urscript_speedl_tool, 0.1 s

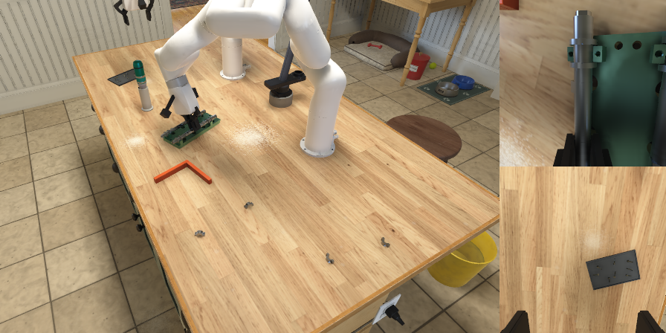R -479 501 1538, 1 100 0, -82 1 -57, 89. L -206 721 1071, 30 92 -25, -72 39 57, 14. Camera 771, 0 66 76, 100 0 0

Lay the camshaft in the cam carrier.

speedl(in_tool([0.000, 0.000, 0.000, 0.00, 0.00, 0.00]), a=5) # right
rq_move(0) # right
speedl(in_tool([0.000, -0.002, -0.021, 0.00, 0.00, 0.00]), a=5) # left
rq_move(255) # left
